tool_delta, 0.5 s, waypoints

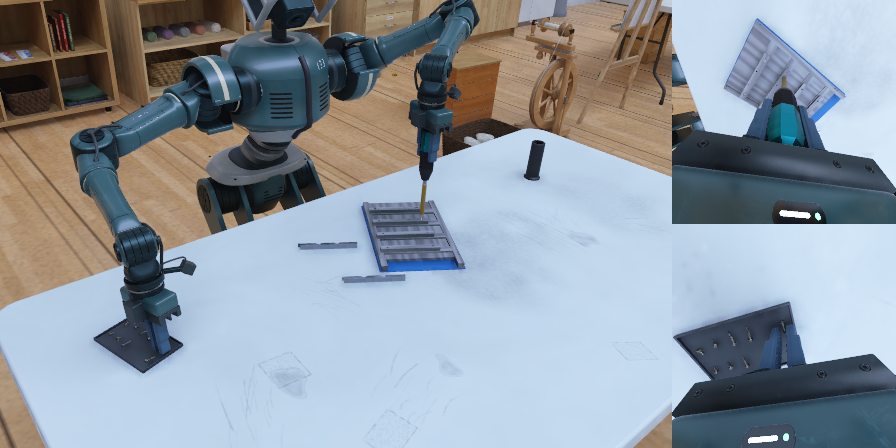R -310 796 901, 11 99 -9, 78 -14 -61, 9. L 235 606 1387, 1 100 0, 48 -1 -88, 34. Base. Camera 1575, 1 50 86, 100 -3 0

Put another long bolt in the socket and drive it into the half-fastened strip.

R499494502500500500501 L500500501500499500467 B500500500
